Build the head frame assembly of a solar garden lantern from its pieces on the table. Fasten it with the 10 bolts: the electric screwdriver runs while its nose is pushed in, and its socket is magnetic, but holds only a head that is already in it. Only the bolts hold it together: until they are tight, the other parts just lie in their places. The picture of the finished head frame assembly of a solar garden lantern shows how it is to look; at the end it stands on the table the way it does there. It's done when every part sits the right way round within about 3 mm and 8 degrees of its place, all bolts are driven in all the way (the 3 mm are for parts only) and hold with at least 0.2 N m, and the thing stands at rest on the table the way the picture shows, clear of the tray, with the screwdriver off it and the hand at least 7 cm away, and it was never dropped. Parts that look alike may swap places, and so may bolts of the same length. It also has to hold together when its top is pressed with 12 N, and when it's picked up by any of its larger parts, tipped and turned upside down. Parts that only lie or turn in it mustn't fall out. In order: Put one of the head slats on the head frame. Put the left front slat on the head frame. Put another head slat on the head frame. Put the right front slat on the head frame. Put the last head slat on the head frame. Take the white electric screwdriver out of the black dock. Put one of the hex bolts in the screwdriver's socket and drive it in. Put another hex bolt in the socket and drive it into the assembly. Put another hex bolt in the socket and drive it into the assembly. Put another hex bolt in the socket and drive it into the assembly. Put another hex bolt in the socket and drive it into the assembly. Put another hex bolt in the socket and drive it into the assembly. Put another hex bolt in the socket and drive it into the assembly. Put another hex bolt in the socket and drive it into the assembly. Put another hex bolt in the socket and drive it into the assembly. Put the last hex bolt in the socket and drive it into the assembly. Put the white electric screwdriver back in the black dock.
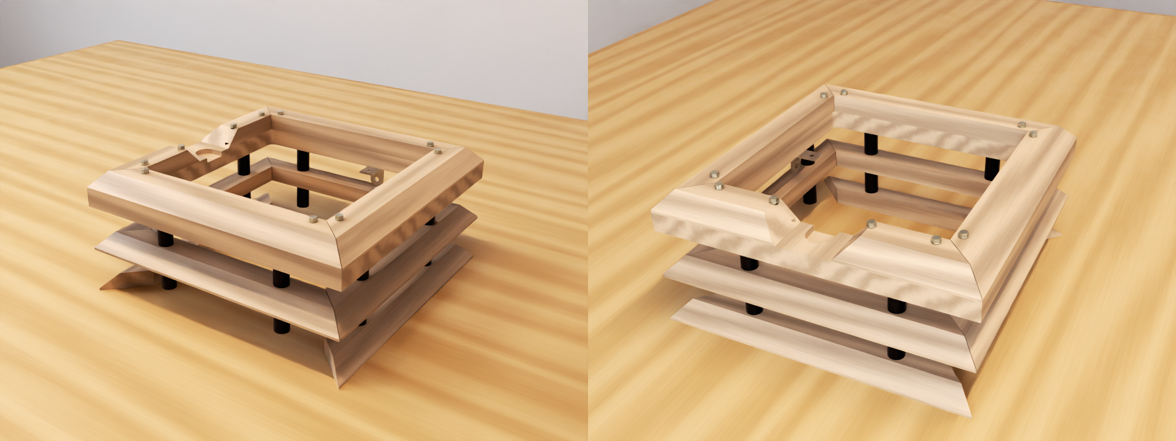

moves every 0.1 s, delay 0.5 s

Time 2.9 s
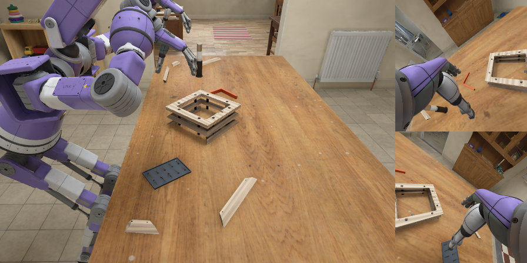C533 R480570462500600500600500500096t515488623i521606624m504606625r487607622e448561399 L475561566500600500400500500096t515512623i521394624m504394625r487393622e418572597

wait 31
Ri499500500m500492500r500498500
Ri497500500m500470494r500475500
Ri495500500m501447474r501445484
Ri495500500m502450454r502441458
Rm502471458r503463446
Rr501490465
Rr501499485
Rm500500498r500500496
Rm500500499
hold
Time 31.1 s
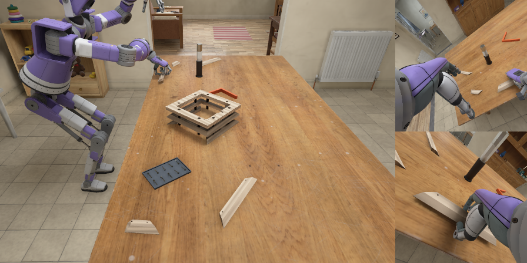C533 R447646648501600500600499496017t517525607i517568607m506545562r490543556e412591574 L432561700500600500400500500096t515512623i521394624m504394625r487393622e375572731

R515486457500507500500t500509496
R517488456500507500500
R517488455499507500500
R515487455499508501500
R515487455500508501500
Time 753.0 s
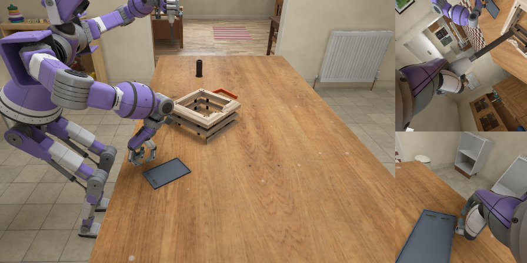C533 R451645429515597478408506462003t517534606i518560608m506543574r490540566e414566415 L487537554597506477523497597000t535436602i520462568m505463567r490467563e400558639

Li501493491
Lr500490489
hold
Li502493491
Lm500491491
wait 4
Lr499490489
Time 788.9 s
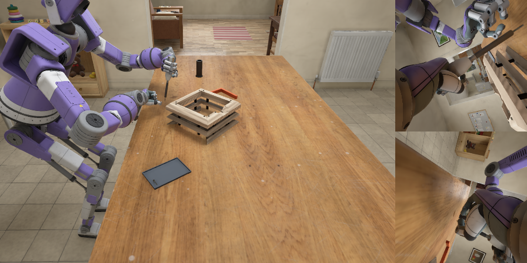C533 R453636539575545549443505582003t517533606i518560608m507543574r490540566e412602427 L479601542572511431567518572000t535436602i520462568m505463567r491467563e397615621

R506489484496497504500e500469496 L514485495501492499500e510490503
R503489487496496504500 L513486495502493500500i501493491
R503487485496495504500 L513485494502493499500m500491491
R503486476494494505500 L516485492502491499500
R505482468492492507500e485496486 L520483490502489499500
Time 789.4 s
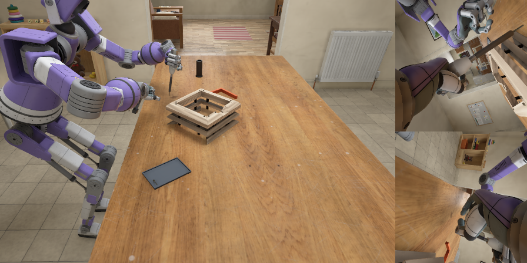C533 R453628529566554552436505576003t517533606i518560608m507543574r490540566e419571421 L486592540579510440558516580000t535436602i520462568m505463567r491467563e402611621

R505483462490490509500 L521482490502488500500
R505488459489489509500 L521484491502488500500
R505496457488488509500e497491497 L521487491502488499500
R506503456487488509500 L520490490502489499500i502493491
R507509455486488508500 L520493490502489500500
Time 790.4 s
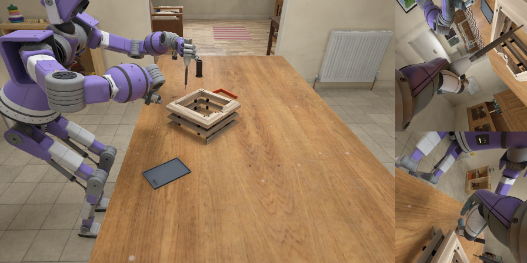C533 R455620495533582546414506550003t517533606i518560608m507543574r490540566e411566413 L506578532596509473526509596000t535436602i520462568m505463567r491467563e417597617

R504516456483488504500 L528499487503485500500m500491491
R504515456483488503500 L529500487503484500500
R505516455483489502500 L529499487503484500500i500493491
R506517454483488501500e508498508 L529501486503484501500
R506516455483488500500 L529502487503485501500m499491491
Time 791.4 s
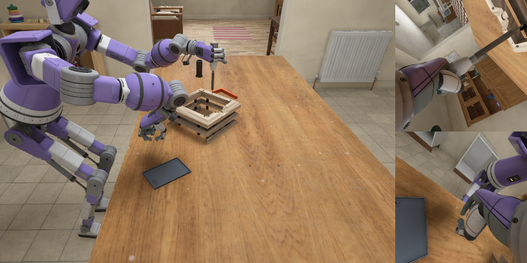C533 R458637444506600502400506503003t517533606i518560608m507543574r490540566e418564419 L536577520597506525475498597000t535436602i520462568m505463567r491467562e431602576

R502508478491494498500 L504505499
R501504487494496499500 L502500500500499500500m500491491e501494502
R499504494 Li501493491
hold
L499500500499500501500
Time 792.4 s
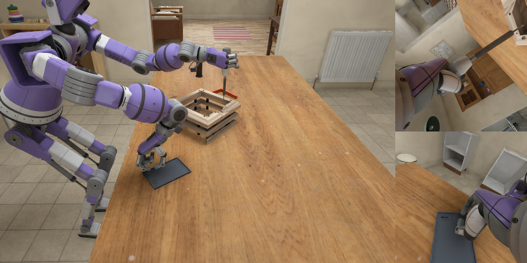C533 R459645422510597476402505481003t517533606i518560608m507543574r490540566e419565420 L542580517593506537463496593000t535436602i520462568m505463567r491467563e433598564

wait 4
Li502493491
Lm501491491
hold
hold
Li501493491m500491491
hold
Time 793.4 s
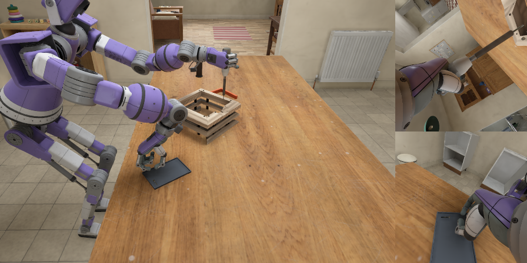C533 R459645422510597476402505481003t517533606i518560608m507543574r490540566e419565420 L542580517593506537463496593000t535436602i521462568m506463567r491467563e433598564

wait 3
Li500493491m499491491
hold
hold
L502500499
L505500499e503492501
L509501498e505487501
L512502498e506484499
L513502497m500491491
L513502497e505483494
L510502498
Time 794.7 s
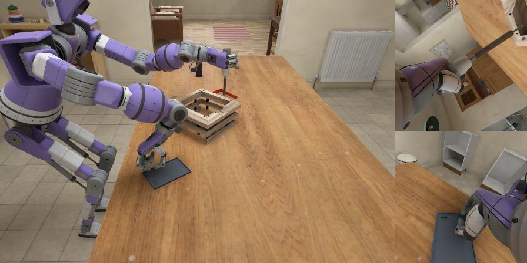C533 R459645422510597476402505481003t517533606i518560608m507543574r490540566e419565420 L544580517593506537463496593000t535436602i520462568m505463567r491467563e434597564

L507501499i501493491
R500500500 L503502499e502493499
L501502499
L501502500e501496503
L500502500
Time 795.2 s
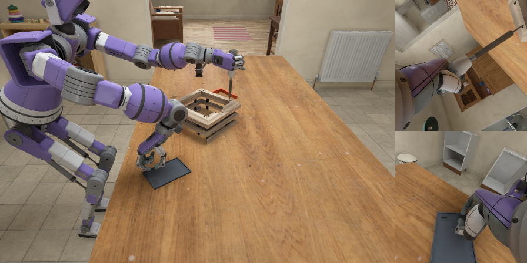C533 R459645422510597476402505481003t517533606i518560608m507543574r490540566e419565420 L550582516592506538462496593000t535436602i520462568m505463567r491467563e436589561

L500501501e501497504
hold
L500501500e501497503
hold
hold
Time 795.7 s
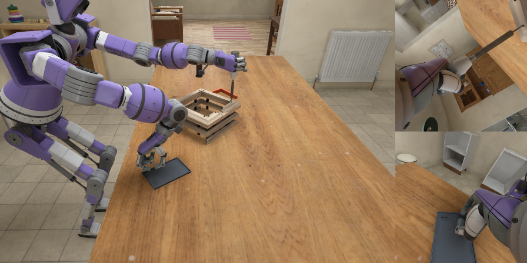C533 R460645422510597476402505481003t517533606i518560608m507543574r490540566e419565420 L551583516592506538463496593000t535436602i520462568m505463567r491467563e437587561

hold
hold
hold
Lm501491491r499490489
hold
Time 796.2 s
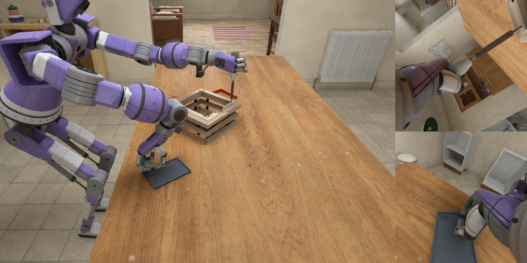C533 R460645422510597476402505481003t517533606i518560608m507543574r490540566e419565420 L551583516593506537463496593000t535436602i520462568m505463567r491467563e437586562

Li502493491
Lm500491491
hold
hold
Li501493491
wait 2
L500501500
L500503501m499491491e500499502
L500505500i500493491
L499504500e500498503
L499504500
L500503501
L501504500
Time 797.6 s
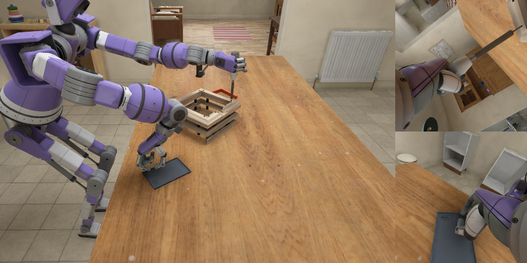C533 R460645422510597476402505481003t517533606i518560608m507543574r490540566e419565420 L551584516593506537463496593000t535436602i520462568m506463567r491467562e437586562

L501503499e501497500
L501503500m500491491
L501504501e501496501
L501505501
L501506500
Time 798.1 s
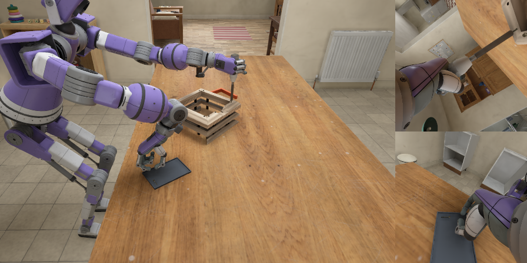C533 R460645422510597476402505481003t517533606i518560608m507543574r490540566e419565420 L551586516593506537463496593000t535436602i520462568m505463567r491467562e437587563

L501506500i501493491
hold
hold
hold
hold
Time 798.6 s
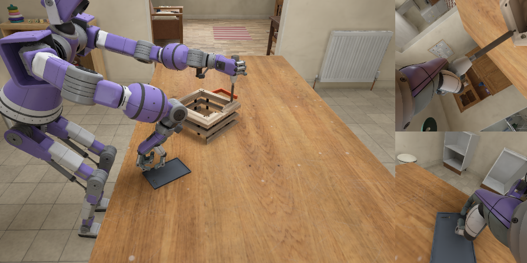C533 R459645422510597476402505481003t517533606i518560608m507543574r490540566e419565420 L551587516593506537463497593000t534436602i520462568m505463567r490467562e438585563

hold
Lm501491491
Li502493491
hold
hold
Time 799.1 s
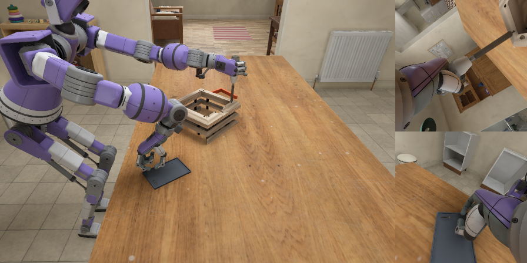C533 R459645422510597476402505481003t517533606i518560608m507543574r490540566e419565420 L552588516593507537463496593000t534436602i520462568m505463567r490467562e438585563

hold
Lm500491491
hold
Li501493491
L500505500r500490490
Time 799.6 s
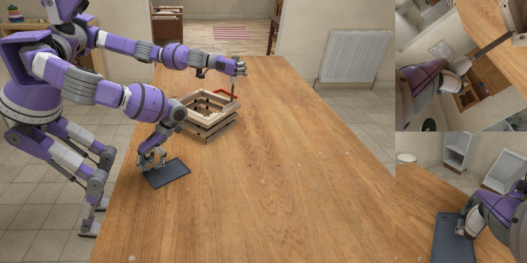C533 R459645422510597476402505481003t517533606i518560608m507543574r490540566e419565420 L552588516593507537463496593000t535436602i520462568m506463567r491467562e438585563

hold
hold
hold
hold
L500505500m499491491
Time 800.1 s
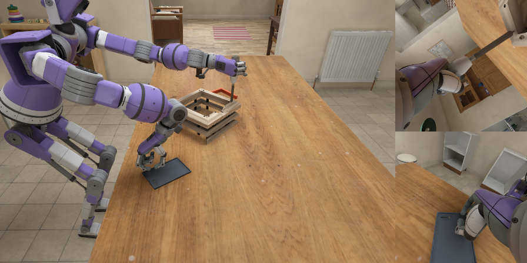C533 R459645422510597476402505481003t517533606i518560608m507543574r490540566e419565420 L552588516593507537463496593000t535436602i520462568m506463567r491467562e438585563

Li500493491
hold
hold
Lm500491491r499490489
hold
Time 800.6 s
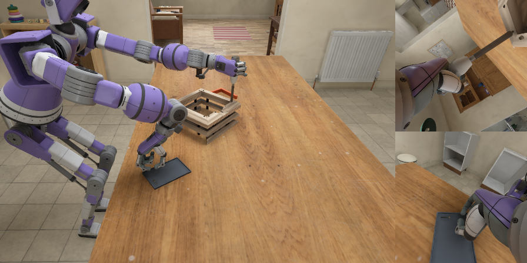C533 R459645422510597476402505481003t517533606i518560608m507543574r490540566e419565420 L552588516593507537463496593000t535436602i520462568m506463567r491466563e438585563

L500505500
hold
R501501499 Li501493491
R502502495500502500500
R504505490500505500500 Lm501491491
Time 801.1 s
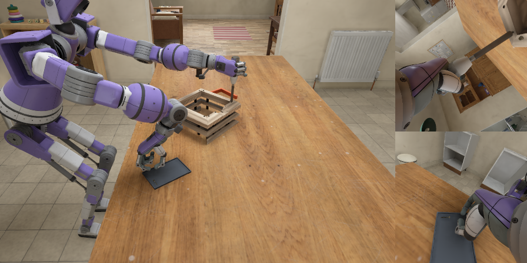C533 R459645422510597476402505481003t517533606i518560608m507543574r490540566e419565420 L552588516593507537463496593000t534436602i520462568m505463567r491466562e438585563

R505507485500508500500 L500505501
R506508483500509499500
R505509486499507499500
R504509490499504500500 Li502493491
R502508495 Lm500491491
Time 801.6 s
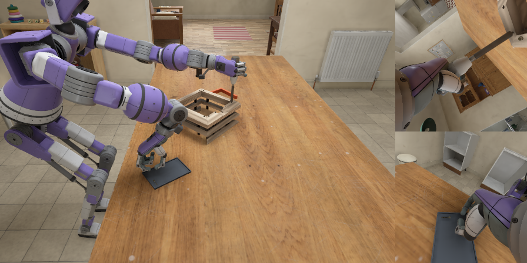C533 R460646421510597476402505483003t517533606i518560608m507543574r490540566e419566420 L552588516593507537463496593000t534436602i520462568m505463567r491466562e438585563

R501507499 L501505500
R500505500
R500503500
hold
Ri499501501 Li501493491
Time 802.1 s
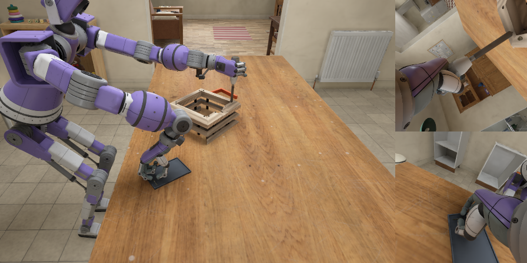C533 R462651414507596474400505494003t517533606i518560608m507543574r490540566e421570422 L552588516593507537463496593000t535436602i520462568m506463567r491467562e438585563

Ri499502501 Lr499490490
Ri499502502 L500505500
hold
hold
Rt500503500i500499502
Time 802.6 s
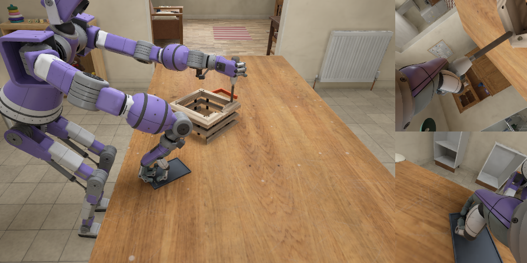C533 R462651414507596474400505494003t517533606i519559607m507543574r490540566e421571423 L552589516593507537463496593000t535436602i520462568m506463567r491466562e438585562

Rt500505500i500496501
L500505500i500493491m499491491
Rt500503500i500496500
Ri500496500
Rt500501500i500496500 Lm500491491
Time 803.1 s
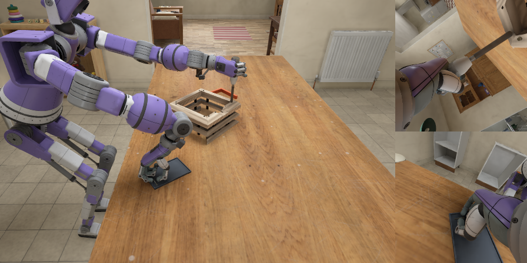C533 R462651414507596474400505494002t517534606i518559607m507543574r490540566e421571423 L552589516593507537463496593000t535436602i520462568m506463567r491466563e438585562

Ri500499500 L501505501
Rt500501499i500499499
Rt500502498i500498498m500500497r500500497 Li501493491
Rt501503499 L500505500
R501502500m500500497r500500497 Lt500498499
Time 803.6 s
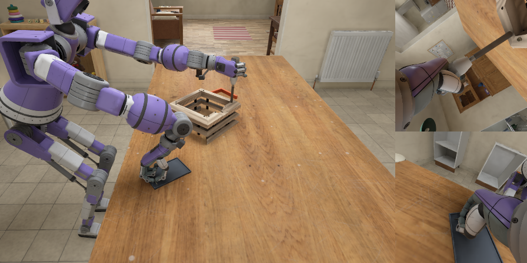C533 R462651414507596474400505494000t517538607i519553608m507543574r490540566e421571423 L551589516593507537463496593000t534436602i520462568m505463567r491466563e438585562

R503501502i500498500m500500497r500500497 Lm501491491
R506501503t500501499m500500497
R507502504m500500497r500501498 Li502493491
R507503504t500502499r500501498
R507503505
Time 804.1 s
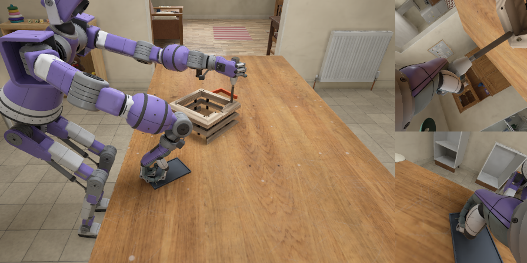C533 R462652414507596474400506494000t518540606i519553606m507543571r490540563e421571423 L551589516593507537463496593000t534436602i520462568m505463567r491466563e438586562

R506503505i500499500
L501505500r499490490
Rt500502499m500501499
Rt500500499i500501501m499500501r500500501 L500505500
Rt500497501i499506502m499499503r500499505 Li501492491m500491491
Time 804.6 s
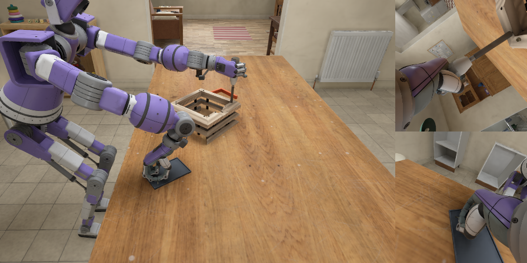C533 R465652416507596474400506494000t518540606i519551606m507544567r490541559e424572426 L551589516592507538463496593000t535436602i520463568m506464567r491467562e438586562

Rt500495501i499509502m500498505r500499506
Rt500495501i498509502m500498504r500499505
Ri499506502m500500502r500500503
Rm500501502
Li500493491
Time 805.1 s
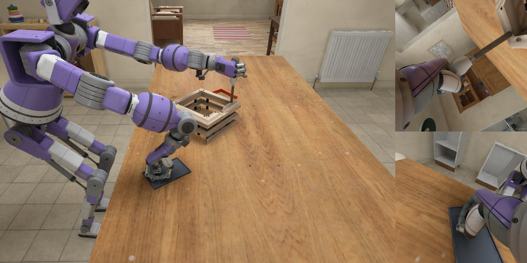C533 R466652416507596474400506494000t518539605i520552606m506543568r490541561e424572426 L551589516593507537463496593000t535436602i520462568m506463567r491467562e438586562

Ri499503502m500501502 Lm499491492
hold
R500502500
Ri499503502
Lt499497499i501493491
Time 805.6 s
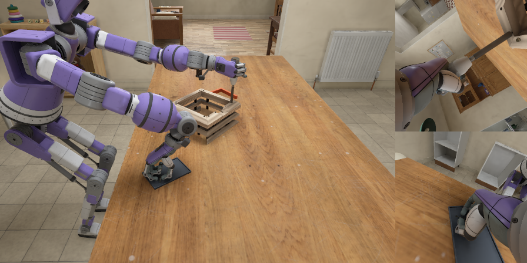C533 R466652416507596474400506494002t518534606i518559607m506543573r490540566e424572427 L552589516593507537463496593000t535436602i520462568m506463567r491467562e438586562

hold
Lm501491491
Lt499497498
Ri499504502
R500499501 Lt499496497
R500494501i499504503 Li502493491
R500486504
R500478509i500498499
R499480514i501497498 Lt500498499
R499488517 Lt500499499m500491491
R500498516 Li501493491
R500505513
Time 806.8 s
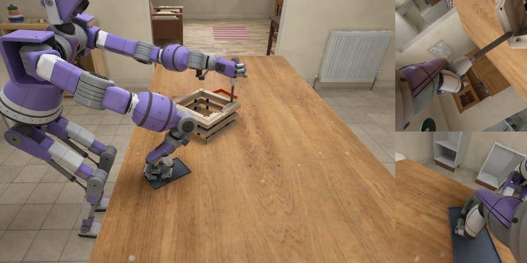C533 R466648418507596474400506494005t518534606i517564610m506543574r490540566e424571426 L552589516593507537463496593000t535435602i520462568m506463567r490467562e438586562

R499506507
R500503502
R500501500501501500500 Lr500490489
hold
R501501500500500500500 Lt499498499
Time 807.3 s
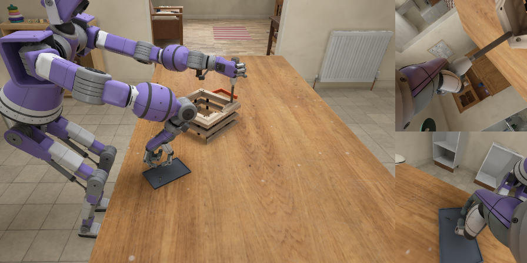C533 R465644425507596474400506494004t518534606i518561608m506543574r490540566e424568426 L552589516593507537463496593000t535436602i520462568m506463567r490467562e438586562

R501501500
hold
hold
hold
hold
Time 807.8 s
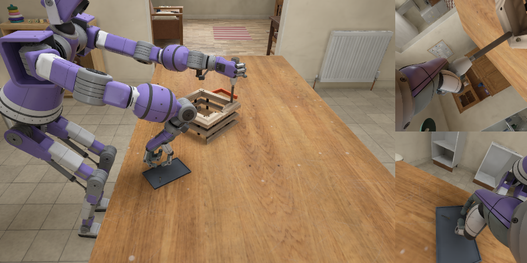C533 R465645426507596474400506495004t518534606i518561608m506543574r490540566e424569426 L552589516593507537463496593000t535436602i520462568m506463567r491466562e438586562

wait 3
Lr499490489
Li500493491
R501501497500502500500 Lm499491491
R502503492500504500500
R503506486500507500500
R504510481500510500500
R503512482500510500500
R502511489500506500500 Lm500491491
R501509495 Lt499497499i501493491
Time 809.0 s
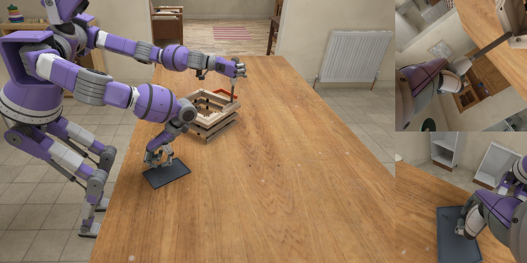C533 R465646423506596474400506499004t518534606i518561608m506543574r490540566e424569426 L552589516593507537463496593000t535436602i519462568m505463567r491466562e438586562

R501508498 Lm501491491
R501506499500500500500
R501504500 Li502493490
Lt499496498
hold
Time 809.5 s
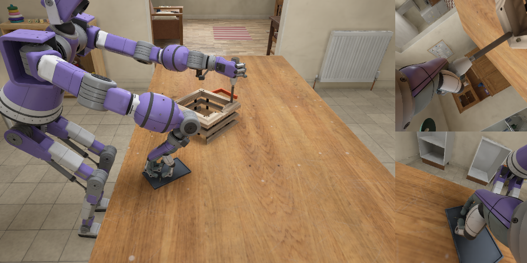C533 R466651417503596474401506510004t518534606i518561608m506543574r490540566e425574428 L552589516593507537463496593000t535436602i519462568m505463567r491466562e438586562

Lt500498498
Ri499500501 Lt500499499
Lm500491490
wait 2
Rt500503500i500496501
Rt500504500
Rt500504500i501495500 Li501493491m500491491
Ri501495500 Lr499490490
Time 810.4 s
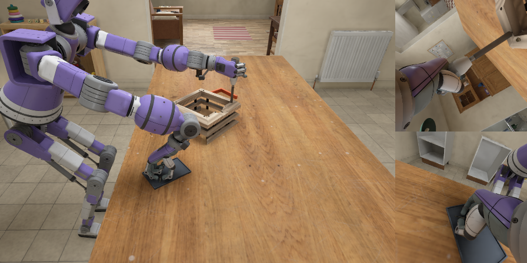C533 R466652417503596474401505510003t518534606i518560608m506543574r490540566e425575429 L551589516593507537463496593000t535436603i520462568m506463567r491467562e438586562

Rt500502500i501495500
hold
Rt500503500
Rt500500499i500499499r500500499
Rt500502498i500498498m500500497r500500497
hold
